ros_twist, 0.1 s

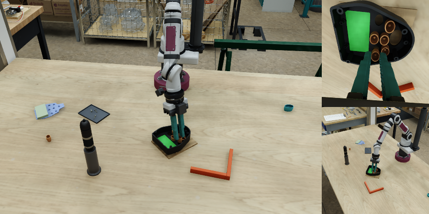R 420 72 54, 20 15 -97, -68 73 -3, 16. Camera 1242 121 795, -79 -11 -60, -14 99 0

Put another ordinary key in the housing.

twist: {linear: {x: 0.000, y: 0.000, z: -0.021}, angular: {x: 0.00, y: 0.00, z: 0.00}}
gripper: {position: 0.000}
